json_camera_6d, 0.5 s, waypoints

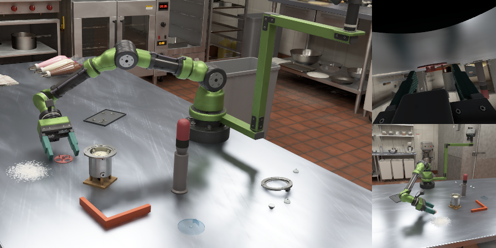R -375 87 1471, 42 76 -50, 85 -14 50, 70. Camera 657, 6 -93 -36
{"arm": {"position": [-0.375, 0.087, 1.471], "rotation": [-0.312, 0.635, 0.707, 0.854, -0.138, 0.501], "gripper": 0.070}}

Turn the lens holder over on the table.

{"arm": {"position": [-0.375, 0.093, 1.473], "rotation": [-0.312, 0.633, 0.709, 0.854, -0.139, 0.501], "gripper": 0.070}}
